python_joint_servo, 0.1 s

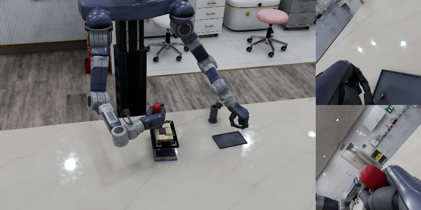R joints 20 33 -26 59 111 -103 -1, 428 -40 248, -78 62 8, 63 77 10, 0, tips 35 62 103, 20 36 71, 5 36 68, -9 32 63, -22 31 60. L joints 81 34 -93 97 -1 -72 62, 477 365 42, 5 4 -100, -74 -67 -7, 0, tips 18 -38 103, 20 -50 103, 7 -44 71, -10 -41 63, -21 -39 57. Torso joints 591. Base. Camera 1620 -558 1149, -76 32 -57, 38 93 2
right.servo_j([0.354, 0.575, -0.455, 1.027, 1.935, -1.789, -0.017])
right.gripper.move(0.000)
right.move_thumb(0.035, 0.062, 0.103)
right.move_index(0.020, 0.036, 0.071)
right.move_middle(0.005, 0.036, 0.068)
right.move_ring(-0.009, 0.032, 0.063)
right.move_little(-0.022, 0.031, 0.060)
left.servo_j([1.411, 0.596, -1.623, 1.687, -0.021, -1.263, 1.083])
left.gripper.move(0.000)
left.move_thumb(0.018, -0.038, 0.103)
left.move_index(0.020, -0.050, 0.103)
left.move_middle(0.007, -0.044, 0.071)
left.move_ring(-0.010, -0.041, 0.063)
left.move_little(-0.021, -0.039, 0.057)
torso.move(0.591)
base.move(0.000, 0.000, 0.000)

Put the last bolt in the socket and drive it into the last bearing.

right.servo_j([0.348, 0.573, -0.454, 0.998, 1.941, -1.792, -0.023])
right.move_thumb(0.034, 0.065, 0.102)
right.move_index(0.022, 0.046, 0.055)
right.move_middle(0.005, 0.045, 0.056)
right.move_ring(-0.011, 0.044, 0.055)
right.move_little(-0.022, 0.039, 0.049)
left.servo_j([1.363, 0.554, -1.597, 1.650, -0.095, -1.310, 1.168])
left.move_thumb(0.018, -0.041, 0.103)
left.move_index(0.019, -0.052, 0.104)
left.move_little(-0.021, -0.040, 0.057)
